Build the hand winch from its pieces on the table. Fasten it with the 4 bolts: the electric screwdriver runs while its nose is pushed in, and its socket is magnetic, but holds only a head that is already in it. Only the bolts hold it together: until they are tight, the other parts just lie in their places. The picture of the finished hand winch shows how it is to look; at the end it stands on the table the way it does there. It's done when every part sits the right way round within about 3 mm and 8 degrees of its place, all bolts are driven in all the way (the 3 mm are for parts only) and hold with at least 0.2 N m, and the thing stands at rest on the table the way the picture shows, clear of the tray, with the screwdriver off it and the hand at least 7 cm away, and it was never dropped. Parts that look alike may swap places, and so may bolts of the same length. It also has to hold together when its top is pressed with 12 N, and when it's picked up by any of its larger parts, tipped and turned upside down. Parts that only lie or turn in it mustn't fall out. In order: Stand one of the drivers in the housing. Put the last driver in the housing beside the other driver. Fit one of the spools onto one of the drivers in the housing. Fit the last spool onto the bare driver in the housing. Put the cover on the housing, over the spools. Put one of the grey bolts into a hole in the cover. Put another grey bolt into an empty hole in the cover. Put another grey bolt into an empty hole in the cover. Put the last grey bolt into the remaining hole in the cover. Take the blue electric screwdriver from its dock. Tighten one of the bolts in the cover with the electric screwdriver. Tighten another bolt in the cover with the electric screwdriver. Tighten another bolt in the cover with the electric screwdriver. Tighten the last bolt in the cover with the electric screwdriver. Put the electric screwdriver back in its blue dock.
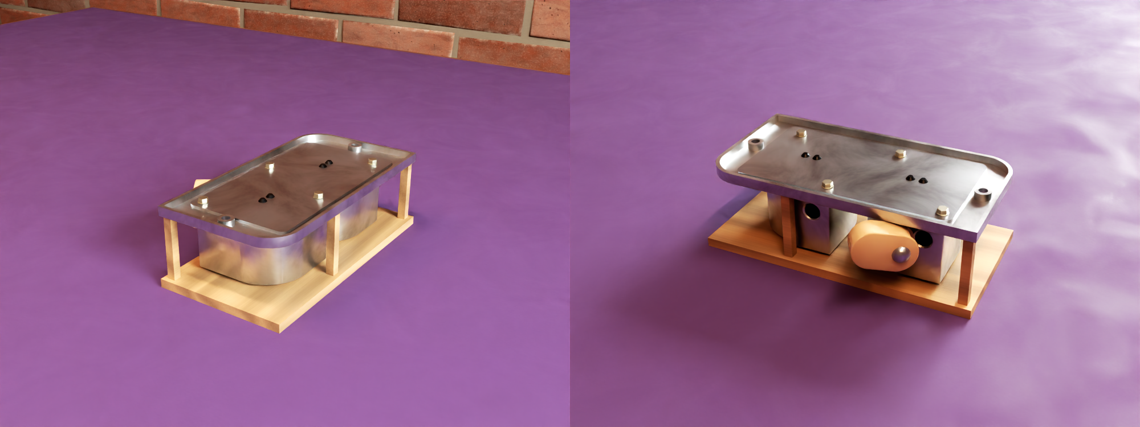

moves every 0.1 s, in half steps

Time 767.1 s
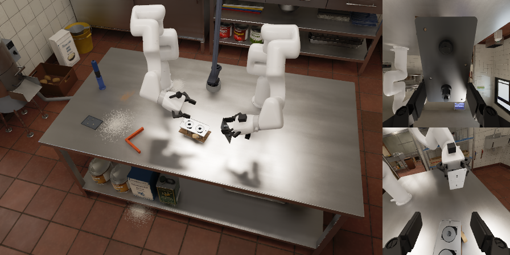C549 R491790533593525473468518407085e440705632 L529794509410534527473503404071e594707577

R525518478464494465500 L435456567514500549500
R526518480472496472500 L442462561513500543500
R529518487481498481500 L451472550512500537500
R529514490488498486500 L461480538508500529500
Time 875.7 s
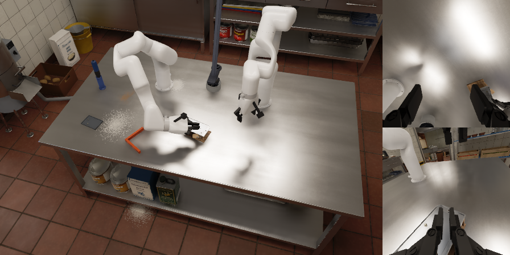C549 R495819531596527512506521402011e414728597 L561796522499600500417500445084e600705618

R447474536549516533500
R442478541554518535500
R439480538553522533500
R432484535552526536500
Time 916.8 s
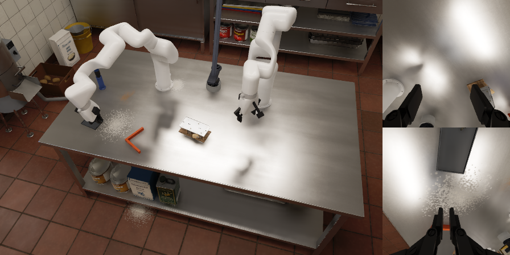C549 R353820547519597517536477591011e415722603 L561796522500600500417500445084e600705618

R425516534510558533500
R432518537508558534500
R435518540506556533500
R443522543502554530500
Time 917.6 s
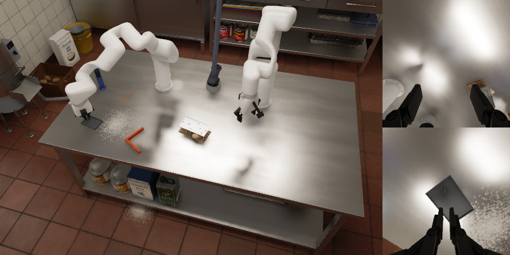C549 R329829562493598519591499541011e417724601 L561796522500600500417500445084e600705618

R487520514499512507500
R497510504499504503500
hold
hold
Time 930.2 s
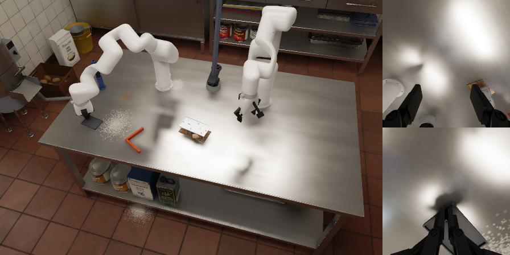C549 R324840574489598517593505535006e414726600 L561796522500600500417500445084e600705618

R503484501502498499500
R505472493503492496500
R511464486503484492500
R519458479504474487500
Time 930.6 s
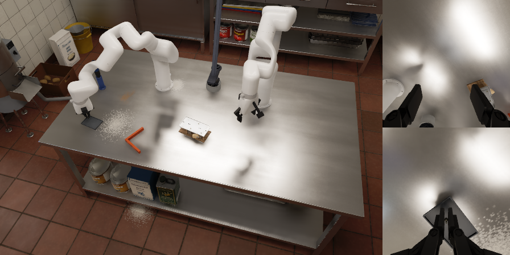C549 R326834572491598518590500543006e415724602 L561796522500600500417500445084e600705618

R527452473505462479500
R539450467505452475500
R548452466505446470500
R557456466504444469500
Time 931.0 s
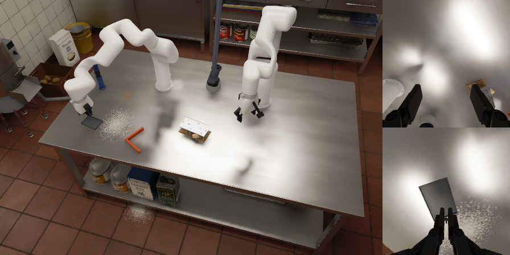C549 R335824565502598521567483573006e416721605 L561796522500600500417500445084e600705618

R563456465503442467500
R566458466501442466500
R568464470499440462500
R567468472495442464500
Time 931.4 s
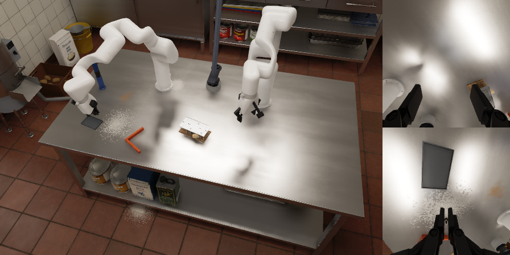C549 R350815558516596525523472593006e416719607 L561796522500600500417500445084e600705618

R569470473492442463500
R571472477492444463500
R575474480490444463500
R577476479487444462500
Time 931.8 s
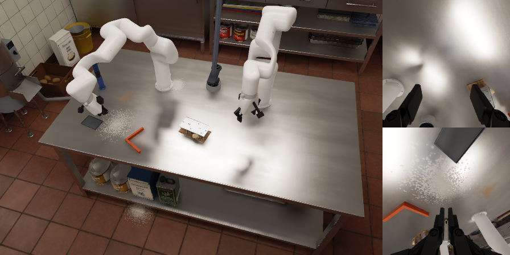C549 R363810554528592527482477596006e417718608 L561796522500600500417500445084e600705618

R578478480484446461500
R581480483482446460500
R579480484480450461500
R584482484479450459500
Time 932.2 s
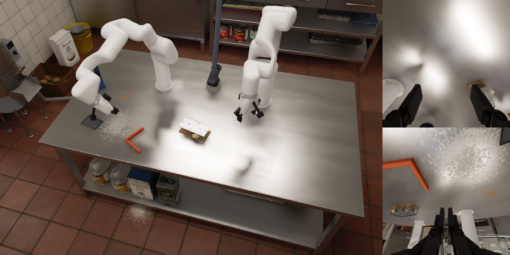C549 R383804549544585530438504578006e417717609 L561796522500600500417500445084e600705618

R582484485477450460500
R582484485475452461500
R578486485474454462500
R581490488470454459500
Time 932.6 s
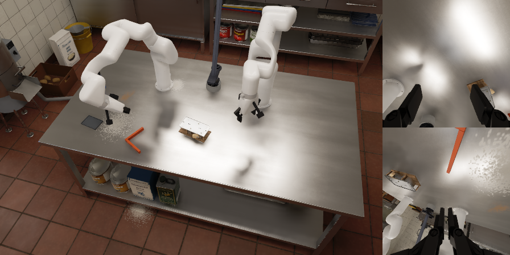C549 R401801546555576533420538547006e418717609 L561796522500600500417500445084e600705618

R581492488468456460500
R582494489467458458500
R583496491466460459500
R582498494463462458500
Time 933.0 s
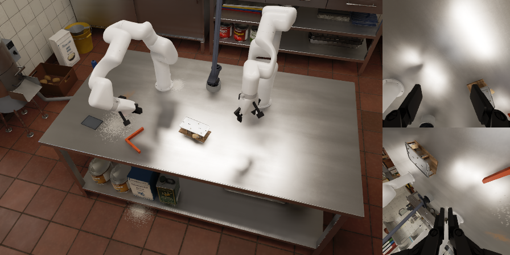C549 R419800544567566535428569508006e419717609 L561796522500600500417500445084e600705618

R583496491461464459500
R582498494461464459500
R581502496459466460500
R582504498457468459500
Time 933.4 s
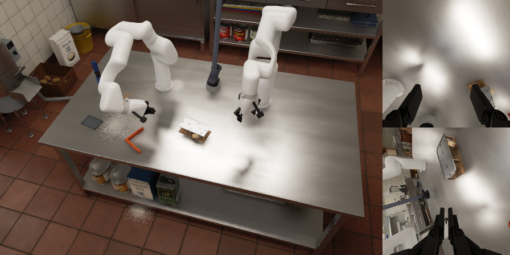C549 R437800543575555536454583468006e419717609 L561796522500600500417500445084e600705618

R582506498456470458500
R581510501454472458500
R581516505454474458500
R582516507451476458500
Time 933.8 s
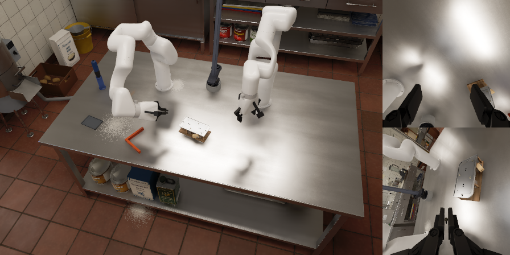C549 R454802544583542536491574434006e420717608 L561796522500600500417500445084e600705618

R581520510450478460500
R572522513450482460500
R570528518448484459500
R564536524449486461500
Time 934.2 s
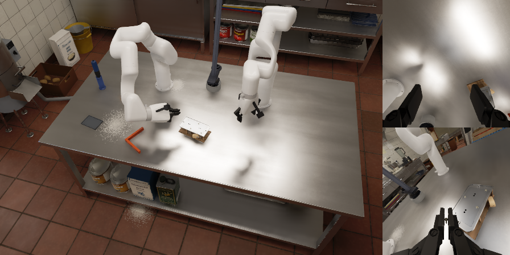C549 R470808547589530534520543412006e419719606 L561796522500600500417500445084e600705618

R557542524450488463500
R548544523456490466500
R536542518464492474500
R525538514473494482500
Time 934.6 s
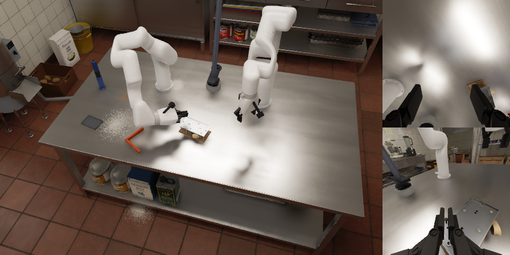C549 R480817551592519534533508406006e415724601 L561796522500600500417500445084e600705618

R517536511483498489500
R507528505490500494500
R501518502496500497500
R500508500
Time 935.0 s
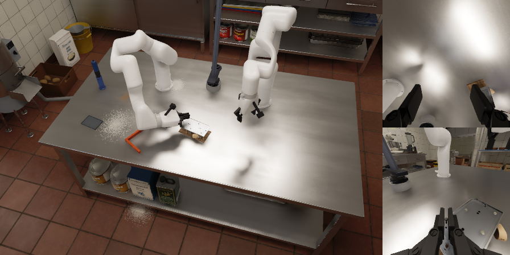C549 R481822553593517533534501406006e413728598 L561796522500600500417500445084e600705618

R500504500
hold
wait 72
R498502501
R497504499
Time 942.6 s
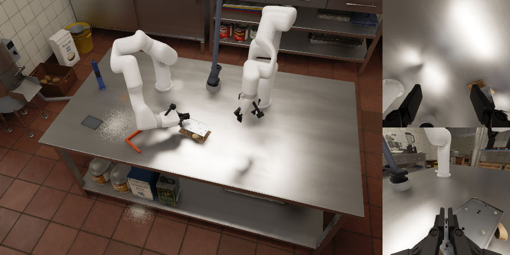C549 R481822553593517534534501406006e413729598 L561796522500600500417500445084e600705618

R497506499
R499508498
R500508500
R500508500
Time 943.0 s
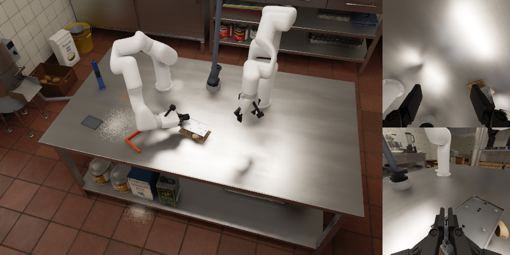C549 R481824552593517534534501406006e412730597 L561796522500600500417500445084e600705618

R500506500
R501506502
R502506499
R502506499
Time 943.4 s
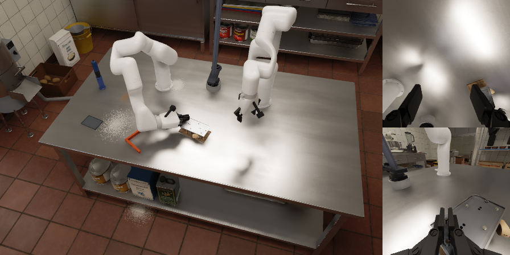C549 R481825552593517534534501406006e412731596 L561796522500600500417500445084e600705618

R500506500
R500500500
hold
hold
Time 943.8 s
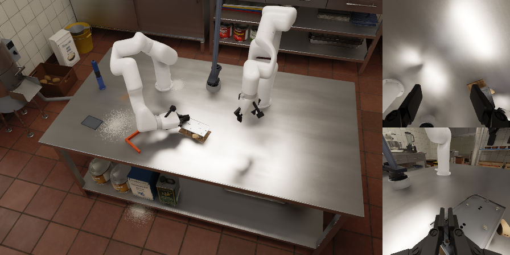C549 R481826552593517534534501406006e412731596 L561796522500600500417500445084e600705618

hold
hold
hold
hold
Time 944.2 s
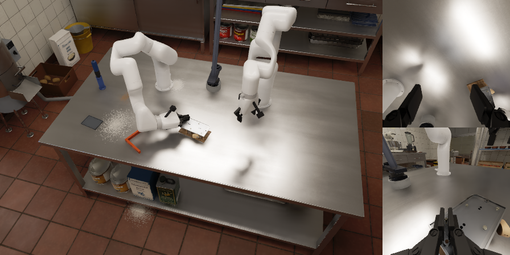C549 R481826552593517534534501406006e412731596 L561796522500600500417500445084e600705618

hold
hold
R498502501
hold
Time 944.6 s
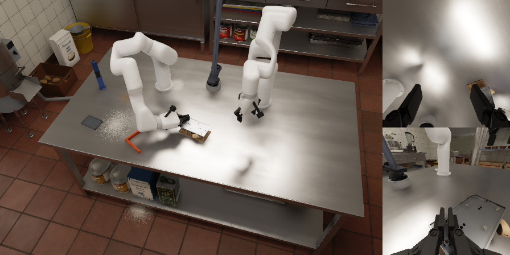C549 R481826553593517534534501406006e412731596 L561796522500600500417500445084e600705618

hold
R500502500
hold
hold
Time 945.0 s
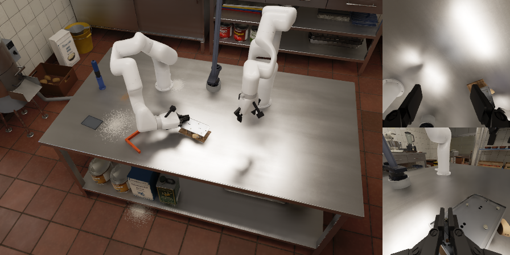C549 R481826553593517534534501406006e412731596 L561796522500600500417500445084e600705618

R502502499
hold
hold
R501500502
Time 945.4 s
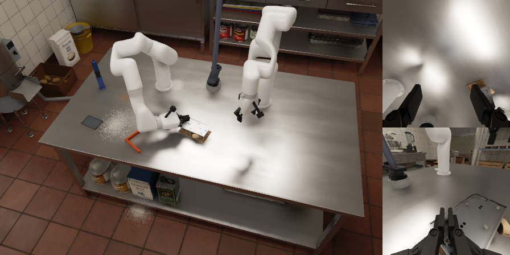C549 R481826553593517534534501406006e412731596 L561796522500600500417500445084e600705618

R499502503
hold
R498502501
R497502499
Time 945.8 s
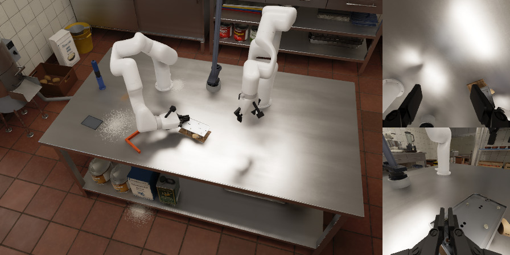C549 R481827553593517533534501406006e412731596 L561796522500600500417500445084e600705618

R499502498
hold
R500502500
hold
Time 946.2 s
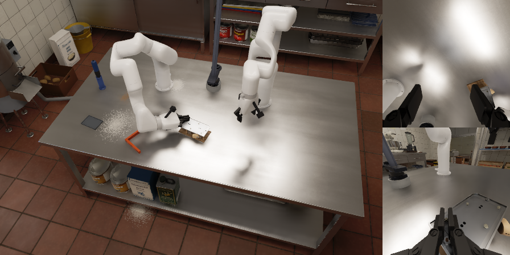C549 R481827553593517534534501406006e412732595 L561796522500600500417500445084e600705618

hold
hold
hold
Re471510508
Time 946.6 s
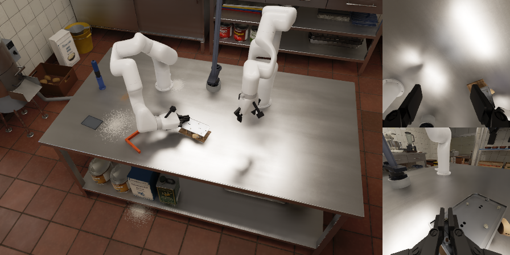C549 R481827553593517534534501406006e412732595 L561796522499600500417500445084e600705618

hold
hold
hold
hold
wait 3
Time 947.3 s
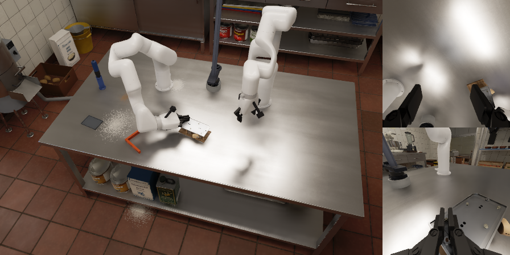C549 R481827553593517534534501406006e408733596 L561796522500600500417500445084e600705618

hold
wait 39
R500502500500500500514 L500500500500500500460
R500502500500500500505 L498492505501506506460
L496480513500516513460
